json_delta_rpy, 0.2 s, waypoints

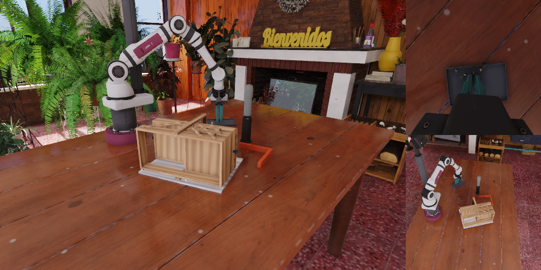R 141 453 17, -16 21 -97, 80 60 0, 6. Camera 954 -446 395, -67 65 -36, 69 72 -1

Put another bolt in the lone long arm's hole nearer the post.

{"arm": {"position": {"x": -0.6, "y": -0.2, "z": -2.0}, "rotation": {"roll": -0.1, "pitch": 0.0, "yaw": 0.0}, "grip": 0.00}}
